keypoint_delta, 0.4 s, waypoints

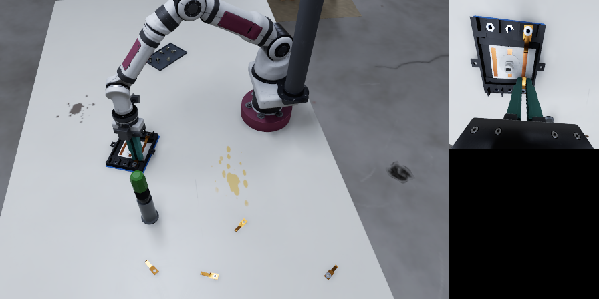R -259 873 665, 4 99 -13, 97 -7 -23, 7. Camera 1661, 0 78 62, 100 -1 0

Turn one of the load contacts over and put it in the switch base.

R499505500507499499494499502
